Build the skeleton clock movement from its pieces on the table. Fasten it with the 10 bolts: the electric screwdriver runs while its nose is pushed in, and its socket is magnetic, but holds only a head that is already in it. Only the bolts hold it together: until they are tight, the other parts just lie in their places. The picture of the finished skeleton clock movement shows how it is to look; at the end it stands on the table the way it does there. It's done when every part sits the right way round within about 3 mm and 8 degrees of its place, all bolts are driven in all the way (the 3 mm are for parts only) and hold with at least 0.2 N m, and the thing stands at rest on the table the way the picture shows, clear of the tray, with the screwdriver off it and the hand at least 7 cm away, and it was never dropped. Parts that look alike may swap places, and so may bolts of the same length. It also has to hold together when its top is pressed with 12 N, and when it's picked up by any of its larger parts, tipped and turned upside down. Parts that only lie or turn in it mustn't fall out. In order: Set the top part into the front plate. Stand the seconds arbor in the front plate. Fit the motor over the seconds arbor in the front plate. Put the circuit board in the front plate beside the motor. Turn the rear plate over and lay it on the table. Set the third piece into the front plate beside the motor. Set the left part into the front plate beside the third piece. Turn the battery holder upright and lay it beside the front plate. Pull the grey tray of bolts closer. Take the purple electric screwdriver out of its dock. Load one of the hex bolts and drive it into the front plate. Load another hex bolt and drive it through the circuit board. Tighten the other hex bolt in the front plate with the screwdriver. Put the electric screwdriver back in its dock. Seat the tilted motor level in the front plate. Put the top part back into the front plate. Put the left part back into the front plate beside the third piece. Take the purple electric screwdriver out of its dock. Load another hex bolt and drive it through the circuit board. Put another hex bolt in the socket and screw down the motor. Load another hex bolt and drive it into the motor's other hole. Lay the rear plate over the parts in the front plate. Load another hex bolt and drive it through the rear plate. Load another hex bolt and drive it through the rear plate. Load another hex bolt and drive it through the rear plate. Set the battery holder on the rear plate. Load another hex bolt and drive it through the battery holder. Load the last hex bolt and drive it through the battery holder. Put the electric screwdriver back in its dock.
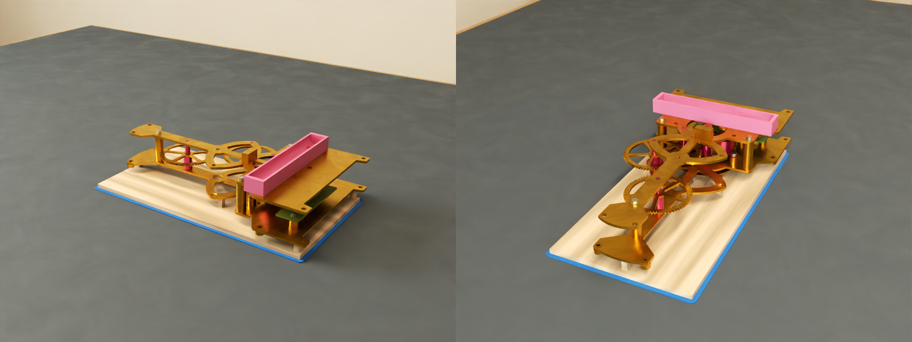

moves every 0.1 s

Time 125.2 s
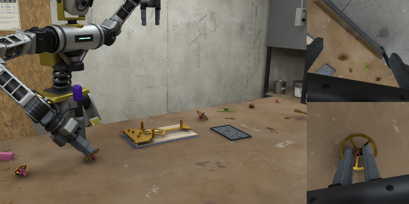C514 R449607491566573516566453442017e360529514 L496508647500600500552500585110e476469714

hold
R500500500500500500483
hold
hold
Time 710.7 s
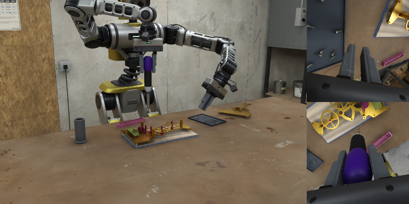C514 R493552557500600501401500486035e425486575 L553597588448583478432445453011e592537670

R476503483500507500500e481501500 L512503502522472490500e499478487
R476503483500507500500 L512503502521472489500
R477504484500506500500 L512503503519471489500
R479505486500505500500 L512503503516469488500
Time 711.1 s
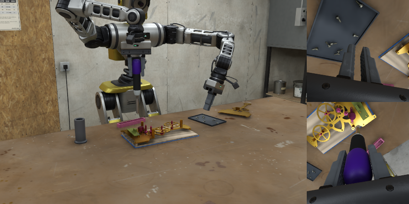C514 R483554549500600501400500495035e417487574 L558599589470595487454474415011e591528664

R482506488500505500500 L512502503513468487500
R485508490500504501500 L512502503511468486500
R487509491500504501500 L511502503510470487500
R492509494 L510503503509474489500
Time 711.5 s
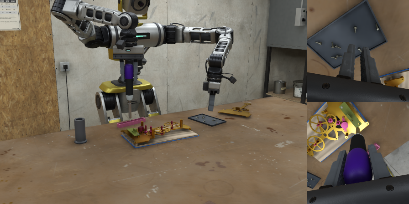C514 R477558545500600501400499502035e412490574 L564600590494600495494494400011e589523659

R495508497 L508506503507480492500
R498508499e496509497 L504511502504489495500
R500507500500501500500 L501513501502496498500
L500509500
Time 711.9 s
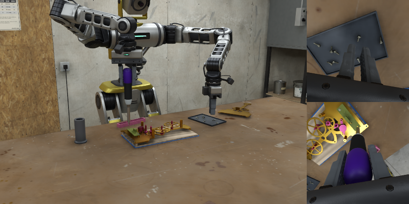C514 R476561544500600501400499502035e411493573 L565603591500600500509500400011e587523655

hold
hold
hold
R500499500
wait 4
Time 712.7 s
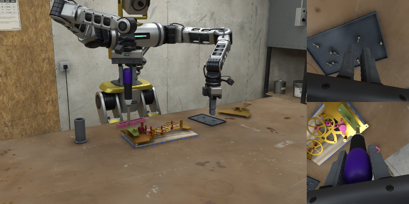C514 R476561544500600501400499502035e411493573 L565604590500600500509500400011e587524655

hold
hold
hold
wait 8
R500501500 L500504501
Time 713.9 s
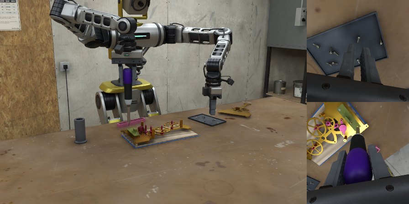C514 R476561544500600501400500502035e411493573 L565604590500600500509500400011e587524655

R500504500 L500512501
R500506500 L500516501
R500505499 L500514501
R499503500 L500510500
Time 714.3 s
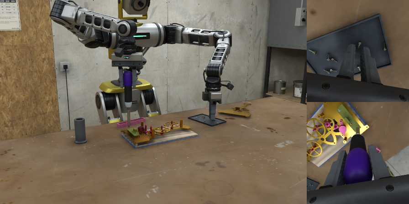C514 R476564544500600501400500502035e411494572 L565610591500600500509500400011e586527654

R499502500 L500507500
R500502500 L500504500
R500502500
R500502501 L500501500500500500497
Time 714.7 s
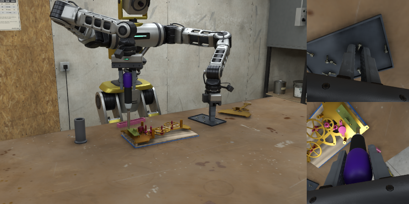C514 R476565544500600501400499502035e411495572 L565612591500600500509500400011e586528654

R500502501 L500500500
R501502500 L500500500500500500497
hold
hold
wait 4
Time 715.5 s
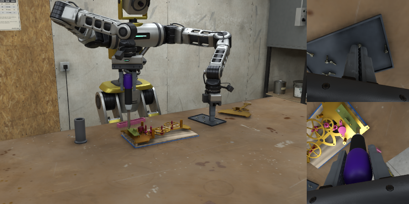C514 R476566544500600501400500502035e412495572 L565612591500600500509500400002e586528654

hold
hold
hold
hold
hold
hold
R499499500
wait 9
R500500500 L499494500499502501500
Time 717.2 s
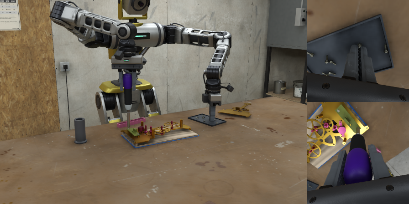C514 R476566544500600501400500502035e411495572 L565612591500600500509500400002e586528654

R500503500 L497483499497507503500
R500505500 L494479498495516506500
R499506501 L490486498493526510500
R499507500 L487494497490532512500e507503513
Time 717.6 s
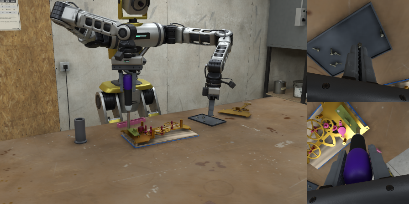C514 R476567544500600501400500502035e412496572 L562605590491599494486493401002e588526658

L487496497489534513500
R499505500500500500500 L487495497488534512500
L487495497486534511500
L487495497483533511500
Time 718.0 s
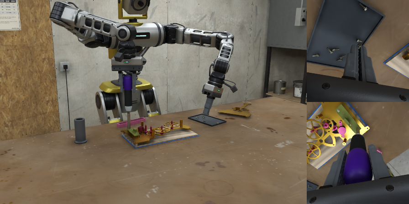C514 R476568544500600501400500502035e411496571 L557603589468594487443470424002e591530663

L487495497480532510500
L488494497478531509500
L488494497478530509500
R499504500 L488494497477529509500
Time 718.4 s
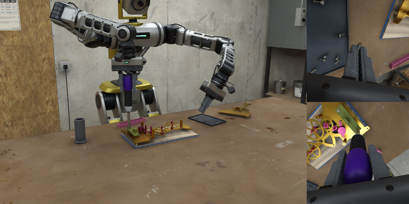C514 R476568544500600501400500502035e411496571 L551600588447582479424443469002e591537668

L487493497474528507500
L487493497472526506500
L488493496471524507500
R499504500 L489494496470523507500
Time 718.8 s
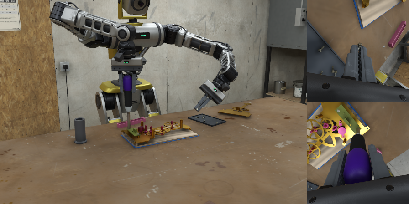C514 R476568544500600501400500502035e411496571 L546597586430566473429434525002e590545671

L489494497468522506500
L488493498467520505500
L489492497466517504500
R499504500 L489492497465515504500
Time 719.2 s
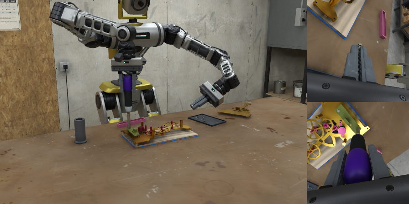C514 R476568544500600501400500502035e411496571 L541594585417545469448454572002e587554673

L489492497465513505500
R499505500 L489492497467512504500
L486493496472510503500
R498505500 L484494495481507503500
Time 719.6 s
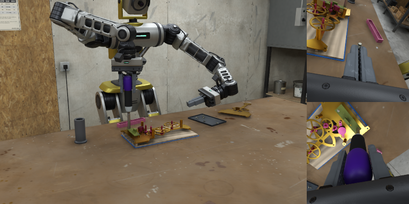C514 R476568544500600501400500502035e411496571 L536591584409525468465492593002e581562672

L483496495491503501500
L486497496497501500500
hold
hold
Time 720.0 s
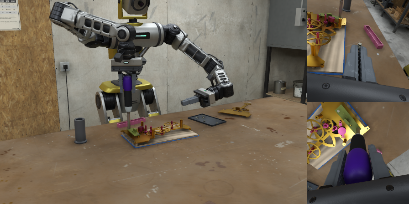C514 R476568544501600501400501502035e411496571 L530589582407521469468500595002e579564670

R499505501
L500500500
hold
R499506500
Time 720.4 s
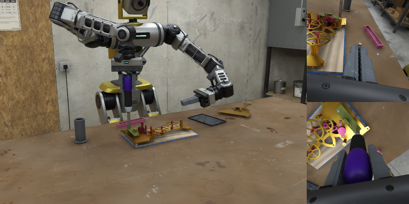C514 R476568544501600501400501502035e411496571 L530589583407521469468500595002e579564671

hold
hold
hold
hold
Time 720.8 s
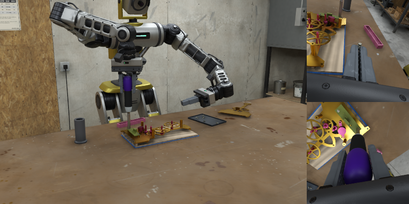C514 R476568544500600501400500502035e411496571 L530589583407521469468500595002e579564671

hold
R498506500
hold
hold
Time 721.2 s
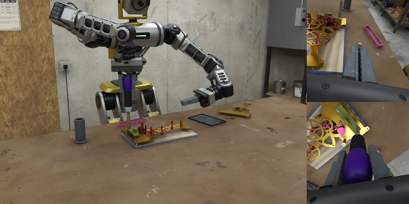C514 R476568544500600501400500502035e411496571 L530589583407521469468500595002e579564671

hold
hold
hold
hold
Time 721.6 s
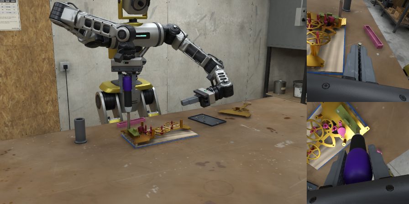C514 R476568544501600501400501502035e411496571 L530589583407521469468500595002e579564671

hold
hold
hold
hold
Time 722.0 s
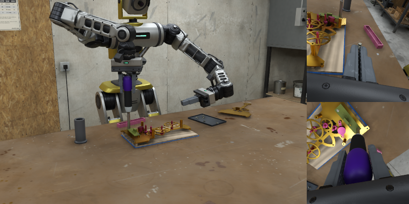C514 R476568544501600501400501502035e411496571 L530589583407521469468500595002e579564671

hold
R498507500
hold
hold
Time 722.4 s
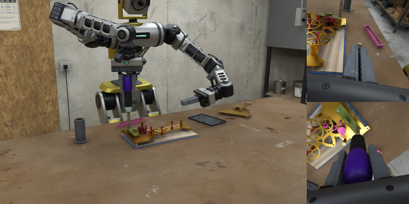C514 R476568544501600501400501502035e411496571 L530589583407521469468500595002e579564671

hold
hold
R499507500
hold
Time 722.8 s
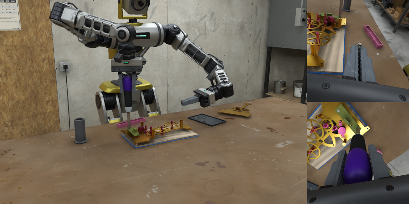C514 R476568544501600501400501502035e411496571 L530589583407521469468500595002e579564671

hold
hold
hold
hold
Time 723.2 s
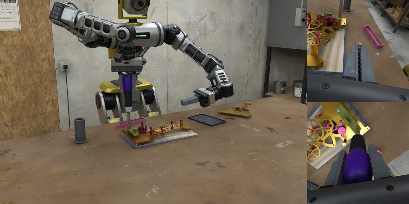C514 R476568544501600501400501502035e411496571 L530589583407521469468500595002e579564671

hold
hold
hold
R498508500
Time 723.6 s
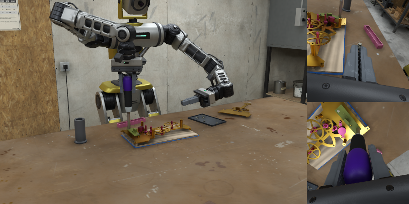C514 R476568544500600501400500502035e411496571 L530589583407521469468500595002e579564671

hold
hold
hold
hold
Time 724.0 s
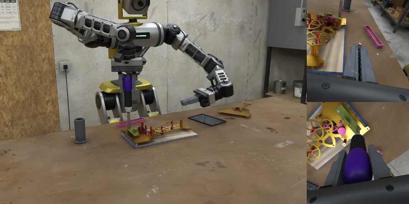C514 R476568544500600501400500502035e411496571 L530589583407521469468500595002e579564671

hold
hold
hold
hold
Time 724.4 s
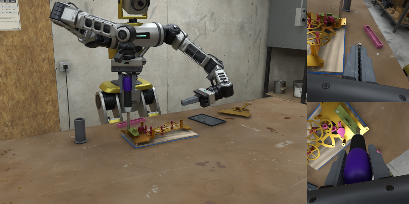C514 R476569544500600501400500502035e411496571 L530589583407521469468500595002e579564671

hold
hold
hold
hold
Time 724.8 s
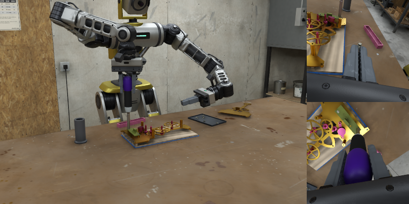C514 R476569545499600499400499501035e411496571 L530589583407521469468500595002e579564671

R499508500
hold
hold
R498509500
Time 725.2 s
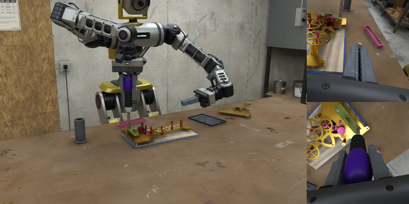C514 R476569544500600502400500501034e411496571 L530589582407521469468500595002e579564670

R498508501
R500507501
R500508501
R500507500
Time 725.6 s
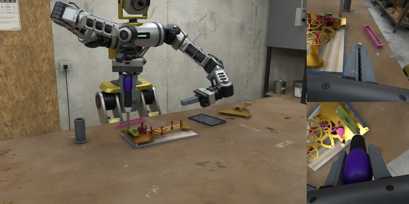C514 R476569545498600501400498501034e412496571 L531589583407521468468500595002e579564671

hold
hold
hold
hold
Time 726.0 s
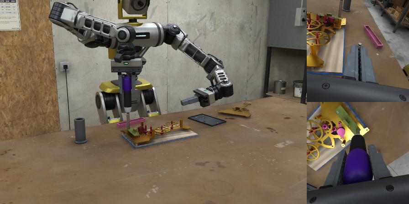C514 R476569545499600499400499502034e411496571 L530589583407521469468500595002e579564671

hold
hold
hold
hold
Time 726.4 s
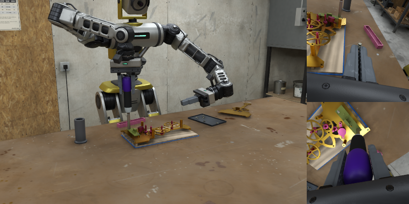C514 R475569544502600500400502502035e410496572 L530589583407521469468500595002e579564670

hold
hold
hold
hold
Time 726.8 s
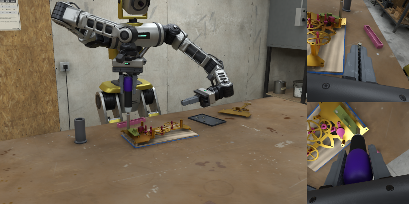C514 R476569545498600500400498502034e413496571 L530589583407521469468500595002e579564671

hold
hold
hold
hold
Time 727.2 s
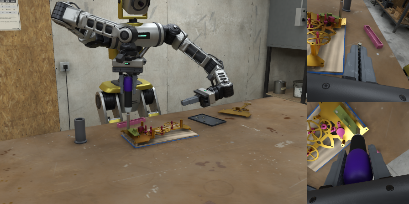C514 R476569545498600500400498502034e413496571 L531589583407521469468500595002e579564671

hold
hold
hold
hold
